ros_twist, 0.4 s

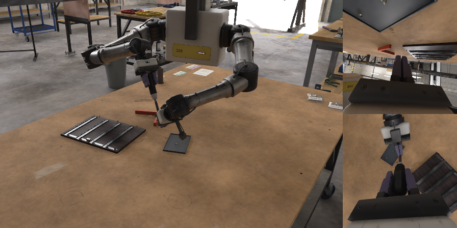R 484 -57 240, 40 47 -78, 77 -64 0, 27. L 556 28 98, -45 -54 -71, 77 -64 0, 2. Base. Camera 1660 472 705, -85 -31 -43, -35 94 2

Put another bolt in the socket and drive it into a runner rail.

right_twist: {linear: {x: 0.000, y: 0.000, z: 0.000}, angular: {x: 0.00, y: 0.00, z: 0.00}}
right_gripper: {position: 0.000}
left_twist: {linear: {x: 0.002, y: 0.002, z: 0.005}, angular: {x: 0.21, y: -0.18, z: 0.00}}
left_gripper: {position: 0.000}
cmd_vel: {linear: {x: 0.000, y: 0.000}, angular: {z: 0.000}}
